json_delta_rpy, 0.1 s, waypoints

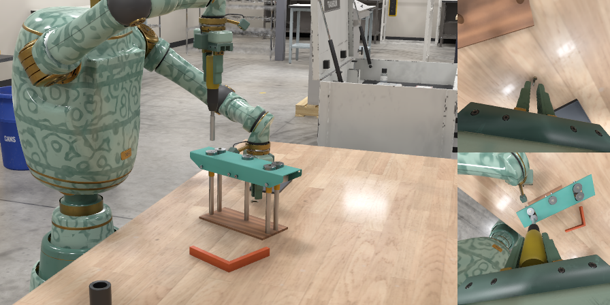R 426 -33 373, 0 1 -100, 82 -58 0, 34. L 504 118 26, 0 1 -100, -64 77 1, 14. Base. Camera 1033 -1607 635, -32 91 -26, 94 34 1

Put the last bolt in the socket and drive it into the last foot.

{"right": {"position": {"x": 0.0, "y": -0.4, "z": 0.7}, "grip": 0.22}, "left": {"position": {"x": -0.6, "y": 0.0, "z": -11.6}, "rotation": {"roll": -0.1, "pitch": -0.3, "yaw": -0.1}}, "base": {"forward": 0.3, "left": 0.6, "turn_left": 0.0}}
